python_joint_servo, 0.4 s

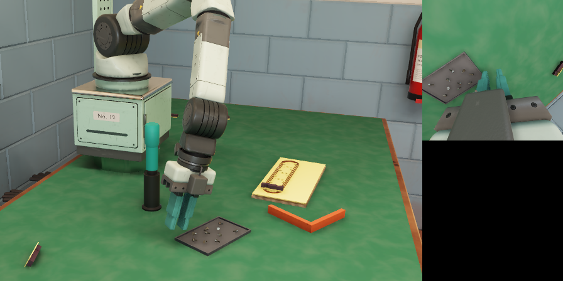R joints 31 61 -27 94 18 31 -14, 297 -456 63, -19 -16 -97, -69 -68 25, 19. Camera 577 -1385 552, -21 93 -31, 97 24 4
arm.servo_j([0.532, 1.070, -0.468, 1.636, 0.313, 0.534, -0.248])
arm.gripper.move(0.019)

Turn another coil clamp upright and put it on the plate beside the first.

arm.servo_j([0.624, 1.042, -0.498, 1.824, 0.352, 0.144, -0.244])
